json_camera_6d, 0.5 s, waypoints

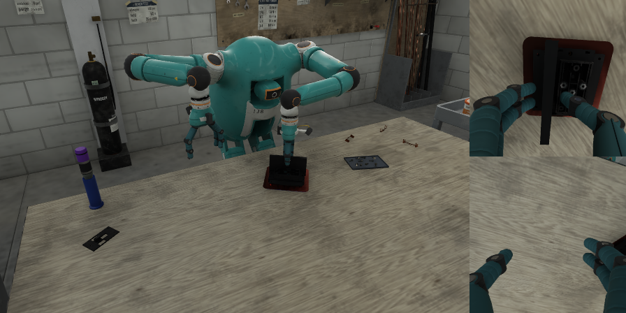R -100 -26 1074, 3 88 47, 74 -34 58, 99, tips 0 -59 145, 12 58 147, -12 58 147. L 202 9 1230, 3 89 46, -19 46 -87, 33, tips 0 26 145, 12 -24 146, -12 -25 146. Base. Camera 664, -3 -88 -47
{"right": {"position": [-0.100, -0.026, 1.074], "rotation": [-0.674, -0.327, 0.662, 0.738, -0.337, 0.585], "gripper": 0.099, "thumb": [0.000, -0.059, 0.145], "index": [0.012, 0.058, 0.147], "middle": [-0.012, 0.058, 0.147]}, "left": {"position": [0.202, 0.009, 1.230], "rotation": [0.981, 0.058, -0.187, -0.192, 0.458, -0.868], "gripper": 0.033, "thumb": [0.000, 0.026, 0.145], "index": [0.012, -0.024, 0.146], "middle": [-0.012, -0.025, 0.146]}, "base": [0.000, 0.000, 0.000]}

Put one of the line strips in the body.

{"right": {"position": [-0.100, -0.026, 1.074], "rotation": [-0.674, -0.327, 0.662, 0.738, -0.337, 0.585], "gripper": 0.100, "thumb": [0.000, -0.059, 0.145], "index": [0.012, 0.058, 0.146], "middle": [-0.012, 0.058, 0.146]}, "left": {"position": [0.202, -0.008, 1.222], "rotation": [0.981, 0.058, -0.187, -0.192, 0.458, -0.868], "gripper": 0.054, "thumb": [0.000, 0.040, 0.145], "index": [0.012, -0.039, 0.146], "middle": [-0.012, -0.039, 0.146]}, "base": [0.000, 0.000, 0.000]}
